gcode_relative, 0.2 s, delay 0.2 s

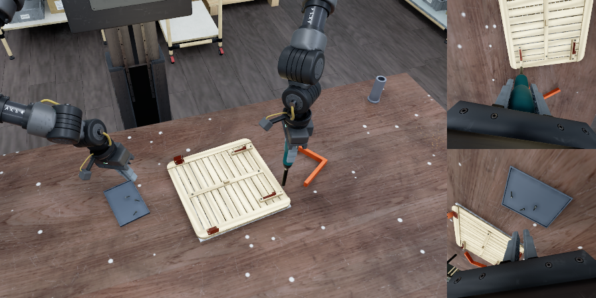R 424 -115 93, 8 36 -93, -63 -71 -33, 10. L 578 319 213, 0 0 -100, -97 26 0, 34. Base. Camera 1189 -86 1007, -63 22 -74, 32 95 1

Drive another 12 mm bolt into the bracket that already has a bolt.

T1 G91 G1 X1.1 Y-5.2 Z-12.7 A-5.3 B3.2 C-11.4 S9.8
T2 G91 G1 X0.0 Y-0.2 Z-1.2 A0.0 B0.0 C0.0 S0.4
